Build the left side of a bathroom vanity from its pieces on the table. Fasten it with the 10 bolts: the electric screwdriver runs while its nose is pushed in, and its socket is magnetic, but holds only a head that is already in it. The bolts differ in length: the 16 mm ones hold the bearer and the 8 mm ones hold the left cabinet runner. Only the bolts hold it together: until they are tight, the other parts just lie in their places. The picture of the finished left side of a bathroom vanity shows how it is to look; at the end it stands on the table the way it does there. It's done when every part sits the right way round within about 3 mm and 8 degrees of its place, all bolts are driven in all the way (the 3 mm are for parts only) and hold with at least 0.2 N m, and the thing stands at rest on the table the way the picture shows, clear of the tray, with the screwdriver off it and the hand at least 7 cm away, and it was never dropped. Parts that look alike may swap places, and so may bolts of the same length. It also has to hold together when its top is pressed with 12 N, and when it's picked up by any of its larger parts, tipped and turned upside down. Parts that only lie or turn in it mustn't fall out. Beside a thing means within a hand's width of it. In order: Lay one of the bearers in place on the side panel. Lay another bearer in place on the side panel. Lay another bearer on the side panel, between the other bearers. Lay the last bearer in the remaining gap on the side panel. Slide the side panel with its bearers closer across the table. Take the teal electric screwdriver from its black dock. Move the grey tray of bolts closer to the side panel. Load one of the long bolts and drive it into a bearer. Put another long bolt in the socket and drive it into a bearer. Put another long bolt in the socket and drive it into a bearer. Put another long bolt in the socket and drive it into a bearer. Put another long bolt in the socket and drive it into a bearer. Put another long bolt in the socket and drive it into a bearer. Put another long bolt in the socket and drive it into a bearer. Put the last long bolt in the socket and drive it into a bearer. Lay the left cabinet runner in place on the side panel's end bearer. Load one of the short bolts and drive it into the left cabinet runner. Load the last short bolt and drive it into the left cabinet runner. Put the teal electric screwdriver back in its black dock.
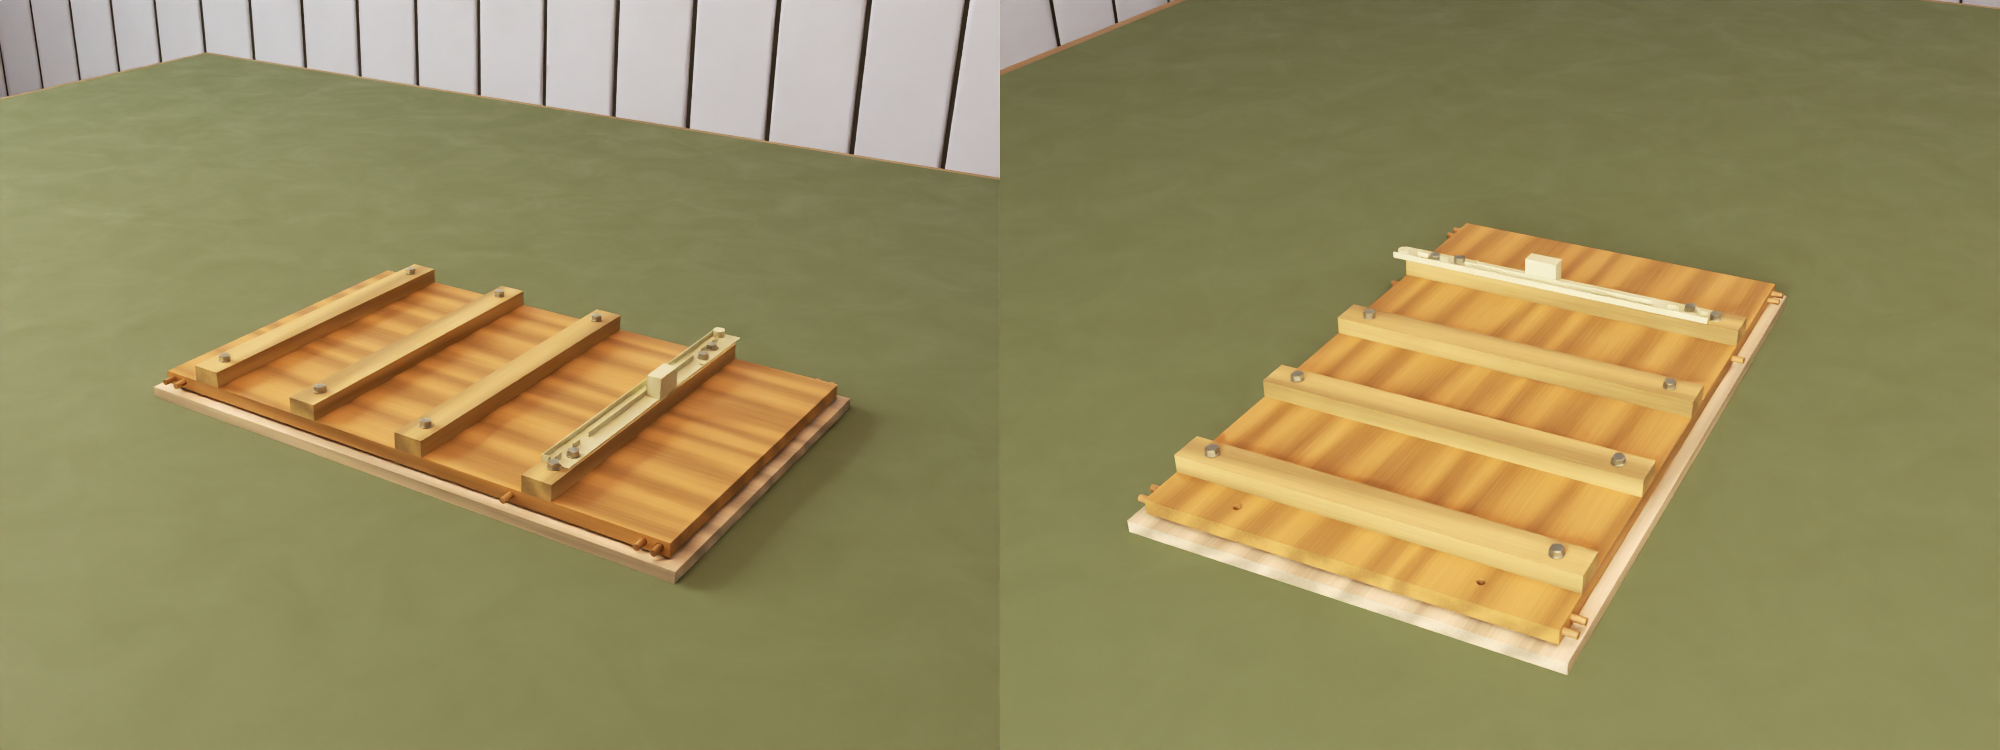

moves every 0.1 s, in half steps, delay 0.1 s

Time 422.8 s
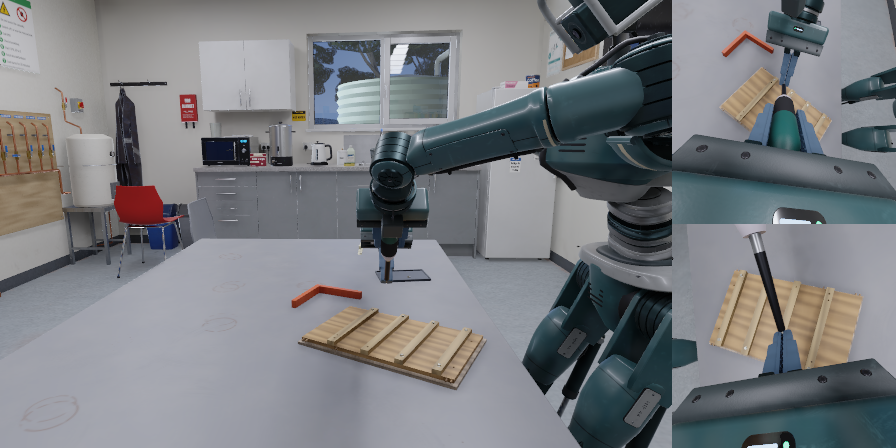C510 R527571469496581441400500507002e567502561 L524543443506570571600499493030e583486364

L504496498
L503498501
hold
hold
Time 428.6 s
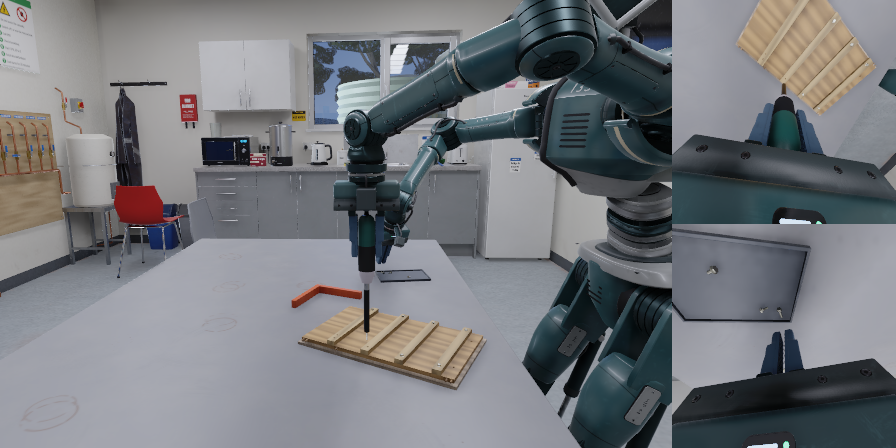C510 R534590574481590541409500459005e586494593 L514549438501600500600499493030e566468389

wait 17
L500502504
L501506508
L502512510
L504512509
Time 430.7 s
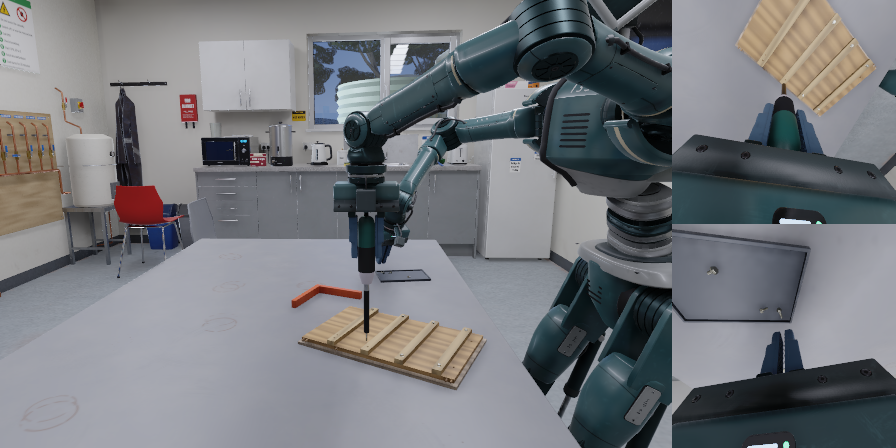C510 R534590574481590541409500459005e586494593 L514550439501600500600499493030e565468390

L502510505
L501506502
L499504503
L499504503
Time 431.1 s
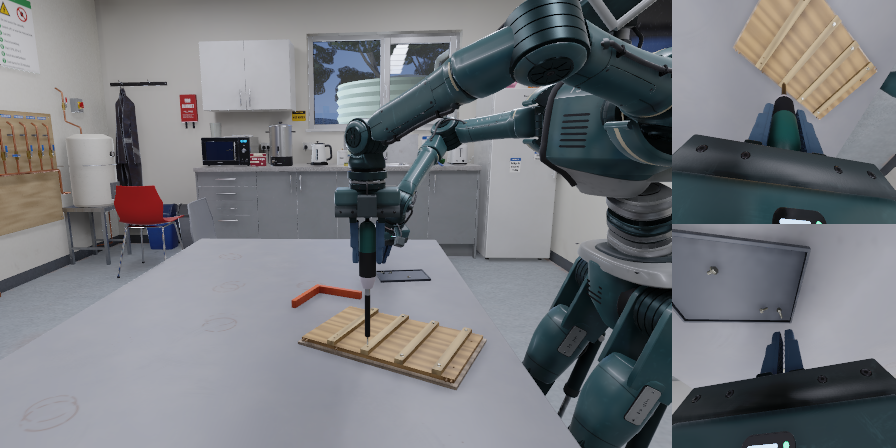C510 R534590574481590541409500459005e586494593 L514552440501600500600499493030e564469391

L501504502
hold
hold
L499498503
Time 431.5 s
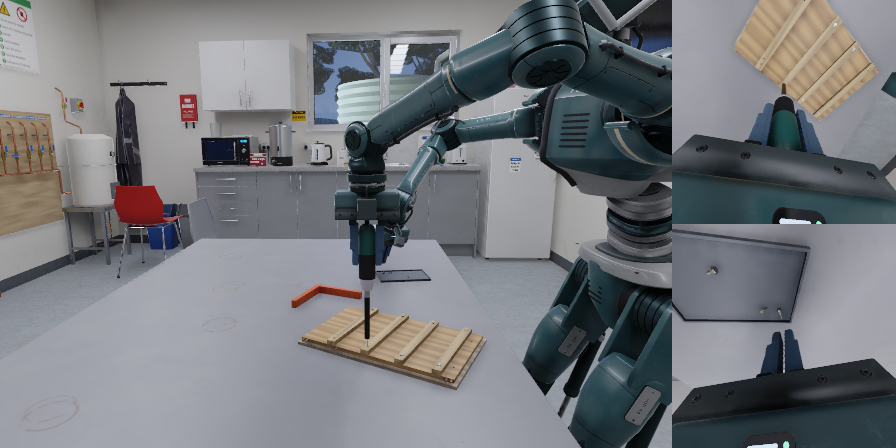C510 R534590574481590541409500459005e586494593 L514553441501600500600499493030e564470391

L502498504
L505498502
L504498498
L498498496
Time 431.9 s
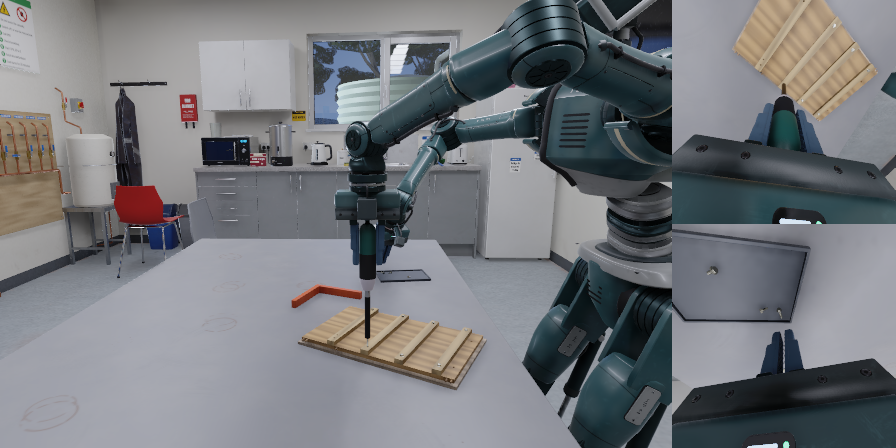C510 R534590574481590541409500459005e586494593 L515553441501600500600499493030e564470391

L496498500
L497500503
L503500503
L505498498
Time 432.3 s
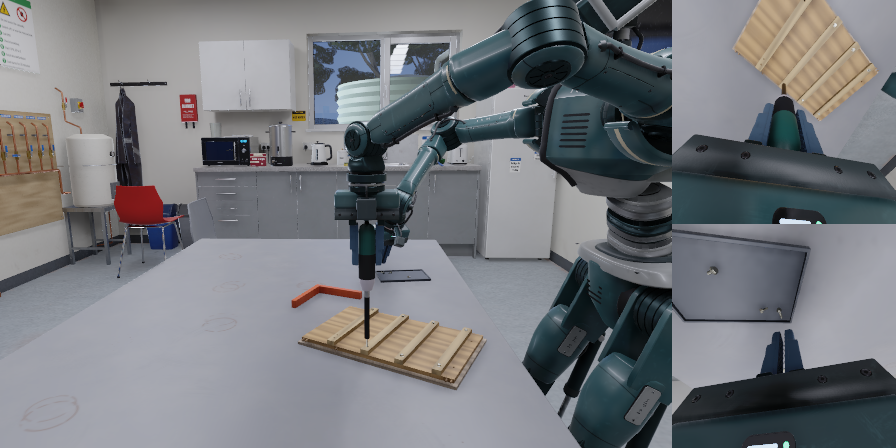C510 R534590574481590541409500459005e586494593 L514553441501600500600499493030e564470392

L502500495
L496500495
L496500502
L500500504
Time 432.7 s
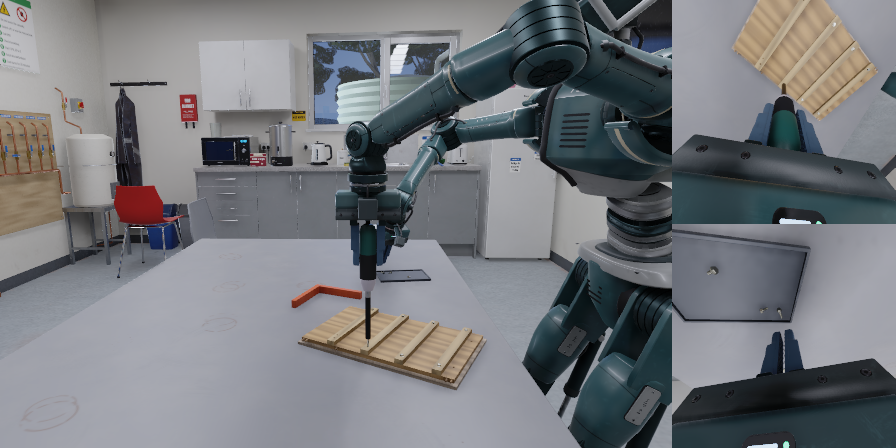C510 R534590574481590541409500459005e586494593 L514553441501600500600499493030e564470391

L503500501
L503500497
L501500497
hold
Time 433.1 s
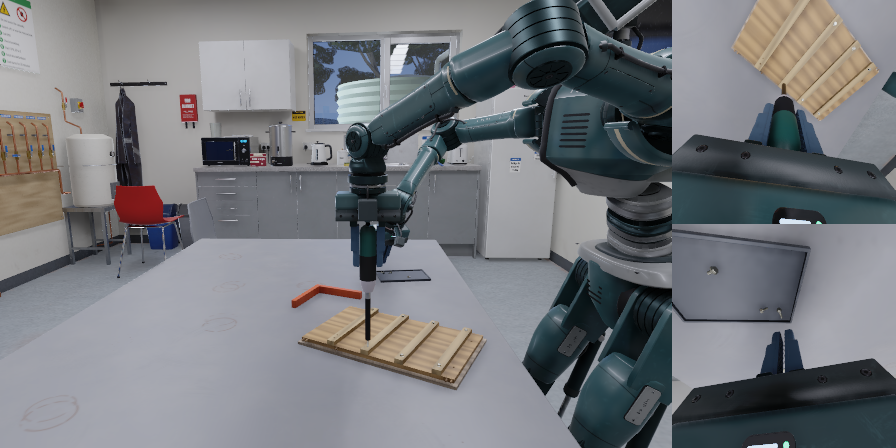C510 R534590574481590541409500459005e586494593 L515554441501600500600499493030e564470391

hold
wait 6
L500500500
L498504501
L499506503
